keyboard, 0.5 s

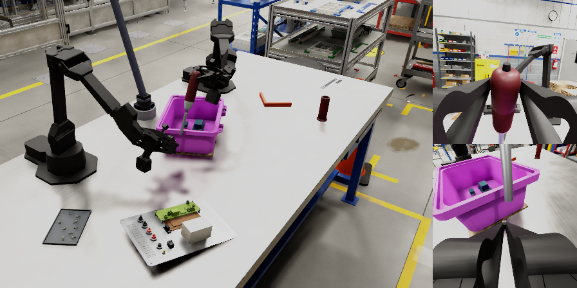R -129 754 1246, 47 54 70, 81 5 -58, 2. L -58 541 1326, -62 -16 -77, -78 1 62, 35. Camera 852, 2 52 86, 100 -3 0

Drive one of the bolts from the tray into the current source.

R> a14 f6 i4 l3 x2 L> a15 f1 s3 k1 e1 j1 x10
